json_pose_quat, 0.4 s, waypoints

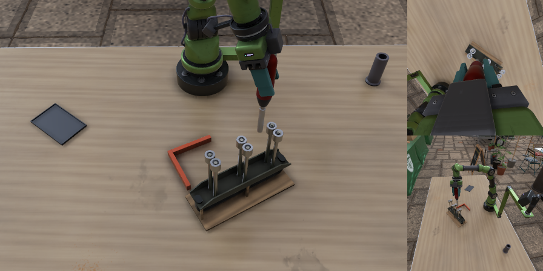R 408 146 369, 9 33 -94, 96 -27 0, 38. Camera 1025 34 956, -63 -2 -78, -1 100 -2
{"arm": {"position": [0.408, 0.146, 0.369], "rotation": [0.103, -0.785, -0.595, -0.137], "gripper": 0.038}}

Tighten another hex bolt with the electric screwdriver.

{"arm": {"position": [0.387, 0.188, 0.372], "rotation": [0.111, -0.760, -0.626, -0.135], "gripper": 0.029}}
